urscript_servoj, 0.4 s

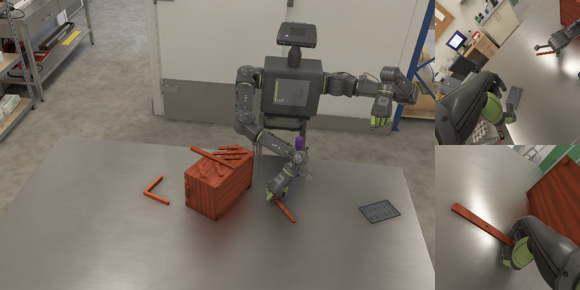R joints 80 1 -97 63 51 -97 119, 574 -33 754, 0 0 -100, 57 -82 0, 9, tips 17 30 104, 18 64 106, 6 44 71, -10 40 63, -21 40 57. L joints 97 75 -56 113 93 -93 24, 411 331 1077, 0 0 -100, -97 26 0, 18, tips 17 -24 106, 17 -70 107, 7 -44 74, -10 -40 66, -21 -39 59. Torso joints 310. Base. Camera 1970 -126 2090, -79 -10 -60, -13 99 1
servoj([1.3894, 0.0151, -1.6915, 1.0918, 0.8973, -1.6946, 2.0778]) # right
rq_move(232) # right
set_thumb([0.017, 0.030, 0.104]) # right
set_index([0.018, 0.064, 0.106]) # right
set_middle([0.006, 0.044, 0.071]) # right
set_ring([-0.010, 0.040, 0.063]) # right
set_little([-0.021, 0.040, 0.057]) # right
servoj([1.7002, 1.3053, -0.9703, 1.9642, 1.6238, -1.6307, 0.4179]) # left
rq_move(206) # left
set_thumb([0.017, -0.024, 0.106]) # left
set_index([0.017, -0.070, 0.107]) # left
set_middle([0.007, -0.044, 0.074]) # left
set_ring([-0.010, -0.040, 0.066]) # left
set_little([-0.021, -0.039, 0.059]) # left
set_torso([0.310])
set_base([0.000, 0.000, 0.0000])

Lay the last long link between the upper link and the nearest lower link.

servoj([1.3881, 0.0137, -1.6916, 1.0869, 0.8965, -1.6918, 2.0758]) # right
rq_move(248) # right
set_thumb([0.017, 0.034, 0.104]) # right
set_index([0.019, 0.060, 0.106]) # right
set_middle([0.006, 0.044, 0.066]) # right
set_ring([-0.010, 0.040, 0.059]) # right
set_little([-0.021, 0.041, 0.053]) # right
rq_move(205) # left
set_thumb([0.017, -0.023, 0.106]) # left
set_index([0.016, -0.070, 0.107]) # left
set_base([0.000, 0.000, -0.0001])
